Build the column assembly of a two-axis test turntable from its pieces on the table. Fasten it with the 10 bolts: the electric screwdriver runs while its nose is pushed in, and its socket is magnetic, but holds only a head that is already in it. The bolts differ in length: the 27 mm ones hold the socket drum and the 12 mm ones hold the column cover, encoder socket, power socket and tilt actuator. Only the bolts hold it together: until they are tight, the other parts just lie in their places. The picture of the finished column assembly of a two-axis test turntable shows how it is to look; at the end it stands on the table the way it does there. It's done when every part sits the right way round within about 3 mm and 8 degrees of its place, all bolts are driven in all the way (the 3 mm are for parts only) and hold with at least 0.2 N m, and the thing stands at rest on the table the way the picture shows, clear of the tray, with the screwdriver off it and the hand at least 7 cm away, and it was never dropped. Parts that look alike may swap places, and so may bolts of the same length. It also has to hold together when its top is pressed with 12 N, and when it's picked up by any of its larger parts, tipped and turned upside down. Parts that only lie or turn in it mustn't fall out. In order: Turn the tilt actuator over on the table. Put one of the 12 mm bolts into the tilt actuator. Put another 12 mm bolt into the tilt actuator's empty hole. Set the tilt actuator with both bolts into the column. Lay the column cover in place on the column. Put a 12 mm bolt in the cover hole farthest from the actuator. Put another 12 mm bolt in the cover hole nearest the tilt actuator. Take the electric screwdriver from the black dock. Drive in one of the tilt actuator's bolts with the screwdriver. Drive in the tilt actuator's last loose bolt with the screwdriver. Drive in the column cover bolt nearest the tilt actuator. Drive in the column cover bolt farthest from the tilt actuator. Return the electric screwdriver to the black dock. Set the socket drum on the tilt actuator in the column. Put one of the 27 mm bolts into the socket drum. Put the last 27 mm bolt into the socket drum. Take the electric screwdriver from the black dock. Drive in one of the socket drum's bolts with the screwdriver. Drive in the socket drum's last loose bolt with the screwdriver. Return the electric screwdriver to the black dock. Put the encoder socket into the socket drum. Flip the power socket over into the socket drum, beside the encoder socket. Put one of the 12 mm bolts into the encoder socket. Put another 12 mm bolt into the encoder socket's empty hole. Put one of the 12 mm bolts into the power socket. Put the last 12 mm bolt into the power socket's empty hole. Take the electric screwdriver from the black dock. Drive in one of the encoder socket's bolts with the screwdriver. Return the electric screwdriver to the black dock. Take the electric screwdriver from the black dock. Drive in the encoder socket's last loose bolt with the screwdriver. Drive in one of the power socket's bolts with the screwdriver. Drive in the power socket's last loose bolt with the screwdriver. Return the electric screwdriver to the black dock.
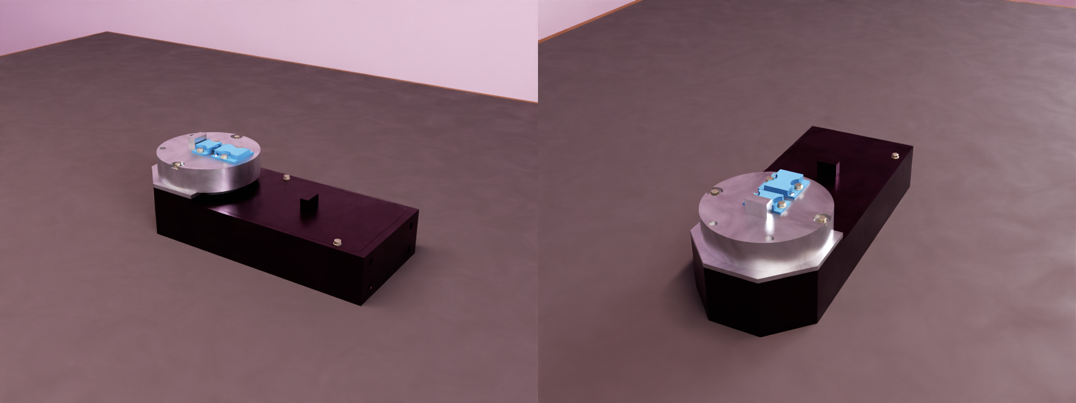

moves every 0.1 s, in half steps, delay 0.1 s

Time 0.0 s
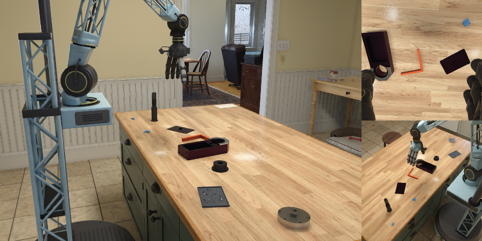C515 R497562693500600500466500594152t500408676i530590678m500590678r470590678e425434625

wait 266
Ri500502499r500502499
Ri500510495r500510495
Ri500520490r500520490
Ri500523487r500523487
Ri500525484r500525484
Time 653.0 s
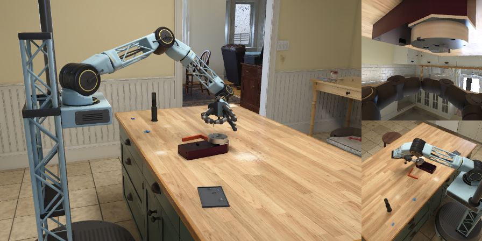C515 R543615662471535411595500469000t500487658i530608669m500510660r470608669e475516702

R503508508489500505500
R501506502493500504500
hold
hold
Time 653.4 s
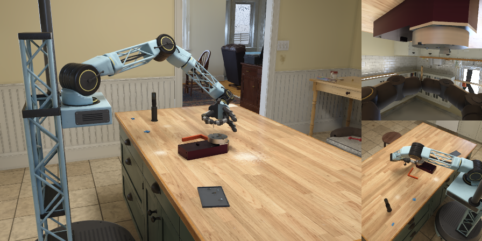C515 R543616664469527409595500468000t500487658i530608669m500510660r470608669e476525705

hold
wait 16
R500500500t500502499
R500502500i500501500
R500506500m500498499r500501499
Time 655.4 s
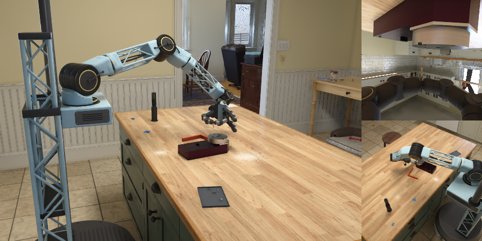C515 R543616664469527409595501468000t500487658i530608669m500510660r470608669e477526705

R500512500i500502499r500502499
R498516501i500502499
R497520499r500502499
R497522499i500502499r500501499
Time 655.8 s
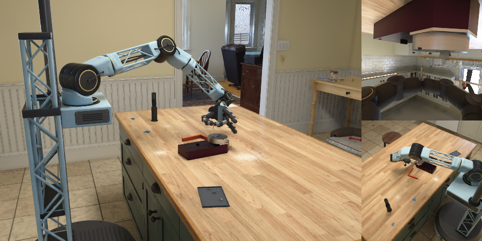C515 R543619664469527409595501468000t500487658i530610668m500509660r470610668e477527705

R498522497r500501499
R498520497i500501499
R499516498r500502499
R499512498501500497500
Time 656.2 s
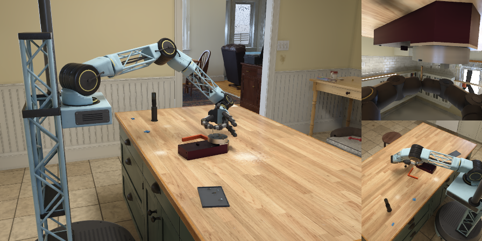C515 R542623664469527409595501468000t500487658i530612667m500509660r470611667e478531705

R499506498
R500502496
R500502496i500501500r500500499
R500502496
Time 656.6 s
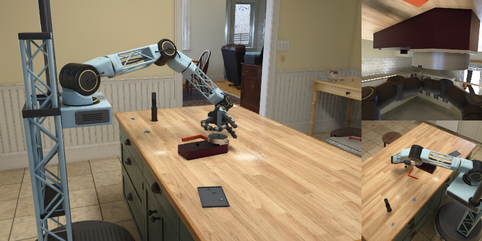C515 R542625663470527409595499468000t500487658i530612667m500509660r470613667e478531705

R498500497
R500498496r500501500
R500498496i500501499
hold
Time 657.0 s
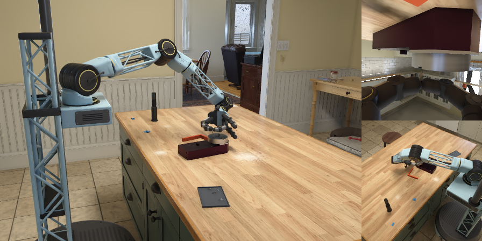C515 R542625663470527409595500468000t500487658i530613666m500509660r470613666e478531705

hold
Ri500499500
Rr500501499
hold
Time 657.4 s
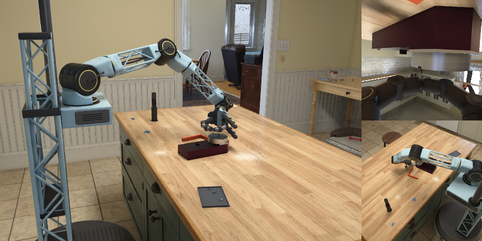C515 R542625662470527409595500468000t500487658i530614666m500509660r470613666e478531705

hold
Rr500499500
hold
hold
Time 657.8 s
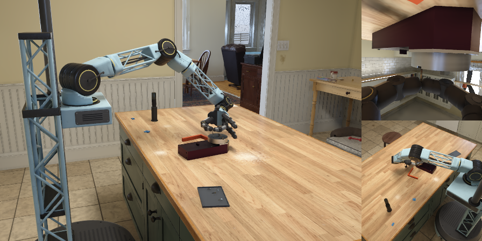C515 R542625662470527409595500468000t500487658i530612666m500509660r470613666e478531705

R500500504
R501498506
R501498506
R501498506
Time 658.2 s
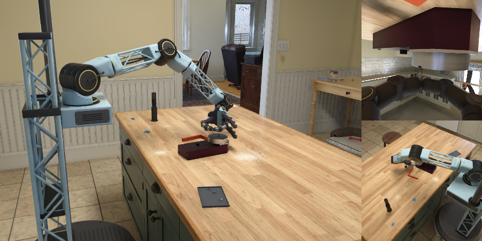C515 R542625663470527409595500468000t500487658i530612666m500509660r470613666e478531705

hold
hold
R500500500
hold
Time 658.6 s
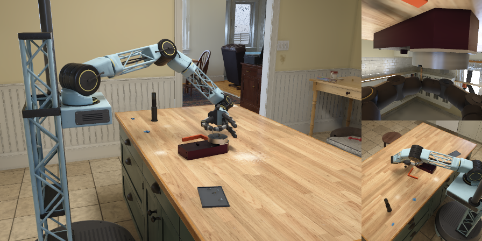C515 R542625664470527409595500468000t500487658i530612666m500509660r470613666e478531705

hold
hold
hold
hold
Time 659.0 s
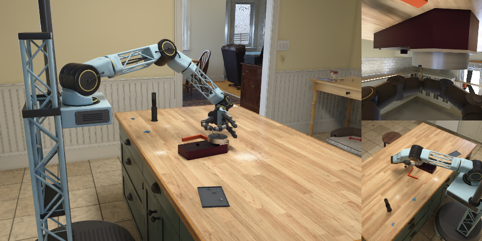C515 R543625664470527409595500468000t500487658i530612666m500509660r470613666e478531705

hold
hold
hold
hold
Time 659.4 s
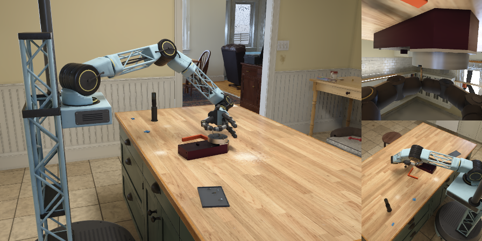C515 R543625664470527409595500468000t500487658i530612666m500509660r470613666e478531705

R500502500
hold
hold
R499500498
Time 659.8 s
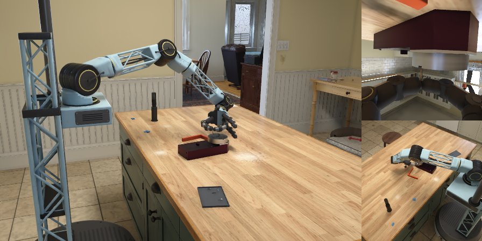C515 R542625664470527409595500468000t500487658i530612666m500509660r470613666e478532705

hold
R499502498
R499502498
R500502496
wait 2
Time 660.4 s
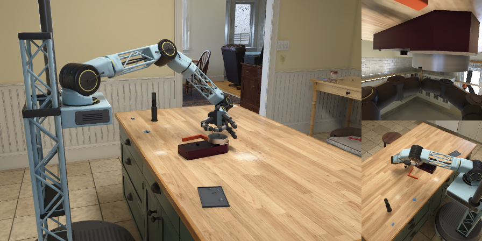C515 R542626664470527409595500468000t500487658i530612666m500509660r470613666e478532705

hold
hold
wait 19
R500502500
R501502502
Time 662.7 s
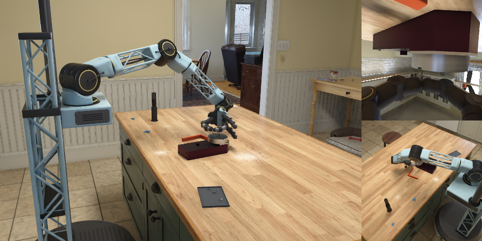C515 R542626663470527409595500468000t500487658i530612666m500509660r470613666e478532705

R500502504
R500500504
R500500504
R502500503
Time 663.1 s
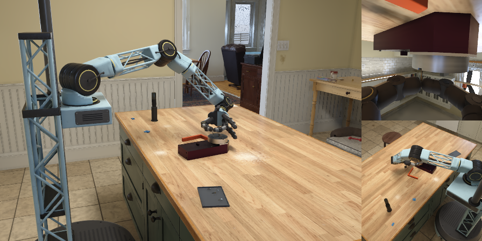C515 R542626664470527409595500468000t500487658i530612666m500509660r470613666e478532705

R502500503
R500500504
R500500504
Rm500497498
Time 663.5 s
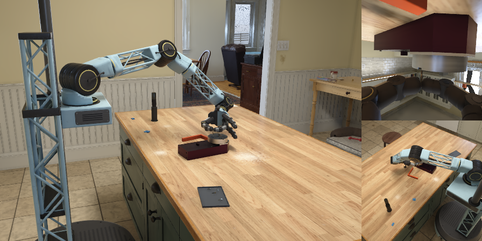C515 R543626665470527409595500468000t500487658i530612666m500509660r470613666e478533705

hold
R500500500
hold
hold
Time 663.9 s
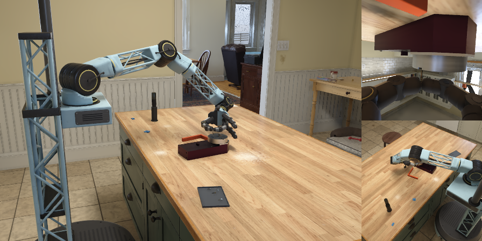C515 R543626665470527409595500468000t500487658i530612666m500509660r470613666e478533705

hold
Rt500501499m500499499
Rt500501500m500499500
Rt500499500m500501500
hold
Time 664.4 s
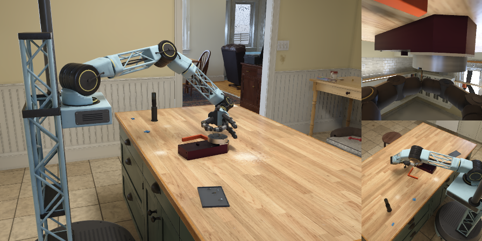C515 R543626665470527409595500468000t500487658i530612666m500510660r470613666e478533705

Rt500498500m500502500
Rt500497500i500505497m500504500r500504497
Rt500498500i500508494m500503500r500508494
Ri500509493r500509494
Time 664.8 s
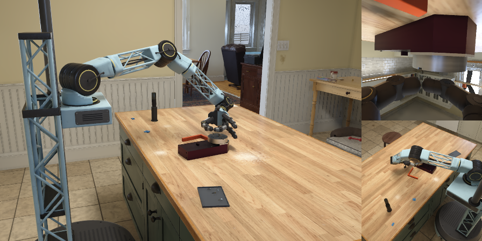C515 R543626665470527409595500468002t500486658i530613666m500511660r470613666e478533705

R500496500i500507494r500507495
R500492500i500505496r500505496
R500484500
R500478500r500504497
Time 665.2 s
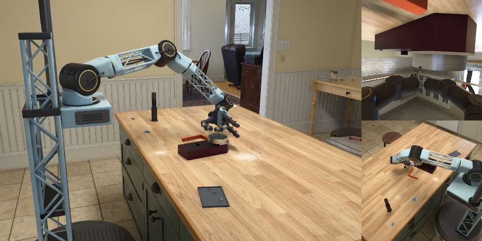C515 R543625665470527409595500468005t500485658i530623658m500513660r470622660e478533705

R500476500
R500480500r500502498
R502486499i500501500r500501499
hold
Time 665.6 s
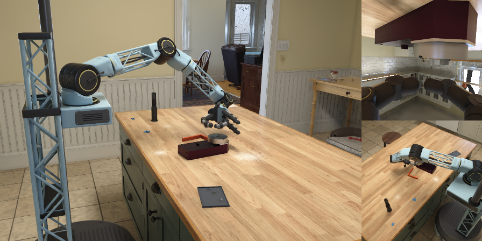C515 R543621666470527409595500468005t500485658i530624657m500513660r470624657e477529705

hold
hold
hold
hold
hold
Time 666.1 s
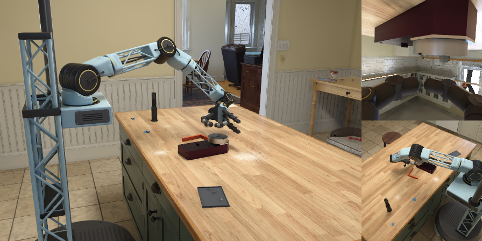C515 R543620665470527409595500468005t500485658i530624658m500513660r470625657e477529705

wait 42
Rt500499501m500501500
Rt500489510i500496504m500510508
Rt500467520i500487510m500536520
Rt500439520i500475516m500558519
Rt500436510i500471516m500565509
Rt500451500i500479511
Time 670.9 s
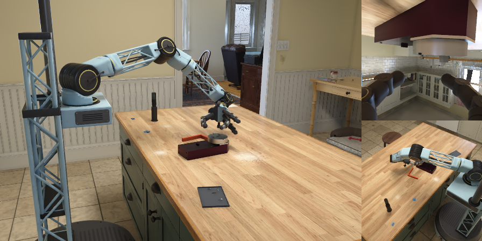C515 R543620665470527409595500468085t500447680i530607670m500556681r470625657e477529705

Rt500472495
Ri500496502m500508498
Rt500494498
hold
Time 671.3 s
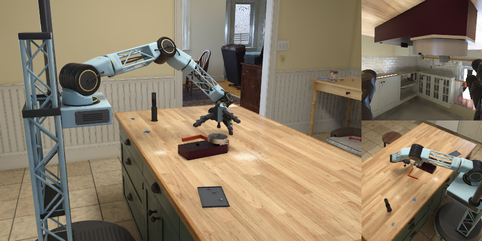C515 R543620665470527409595500468152t500409676i530591678m500589678r470625657e477529705

hold
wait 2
Rt500502500i500499500
R497494502503498501500t500505501i500495501m500496500
R493488507t500508500i500492500m500493500
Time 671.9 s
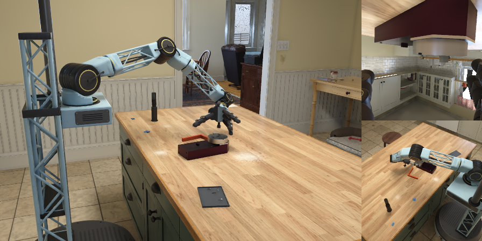C515 R543620665470527409595500468152t500407675i530591678m500590678r470625657e477529705

R483480522506494499500t500510500i500490500m500490500
R475478536511488498500t500511500i500490500m500490500
R461476555517482497500t500510500i500490500m500489500
R450478568521476496500t500508500i500489500m500490500
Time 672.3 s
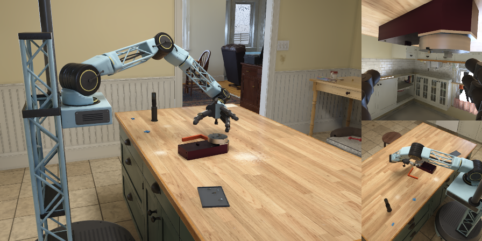C515 R540617670474531409596501473138t500418676i530579679m500579679r470625657e472521707

R445480579524474497500t500506499i500489499m500490499
R444480584524472497500t500506499i500490499m500490499
R445482586526472496500t500506500i500490500m500489500e427414503
R443484587527472498500t500507500i500489500m500489500
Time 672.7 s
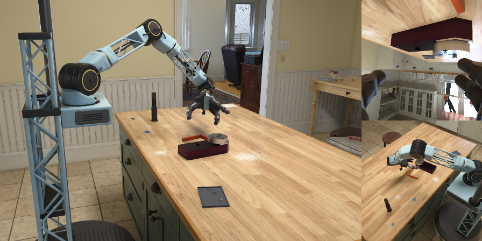C515 R530613685492546412600501492117t500427676i530566678m500567678r470625657e456504712

R443484587526472500500t500508500i500488500m500489500
R443482587525474503500t500509500i500488500m500488500
R442480585525474503500t500510500i500488500m500488500
R443480582526474505500t500510500i500488500m500488500
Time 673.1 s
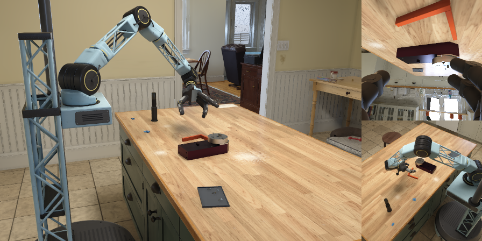C515 R518610704509562422599501512096t500434676i530553678m500554678r470625657e442488711

R441480583525472506500t500510500i500488500m500488500
R444482581525472506500t500510500i500489500m500489500
R446482580525472506500t500510500i500495500m500495500
R446480580524474509500t500510500i500496500m500496500
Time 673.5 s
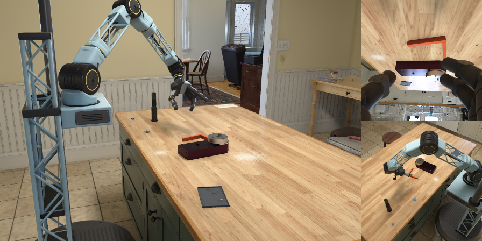C515 R506606722522575437595500533072t500445676i530540678m500540678r470625657e431475707

R448480579523474511500t500511500
R448482579523474514500t500512500m500498500
R448482579523472514500t500503500i500496500m500496500r500499501
R446486580523472514500t500509498i500491498m500491498r500494505
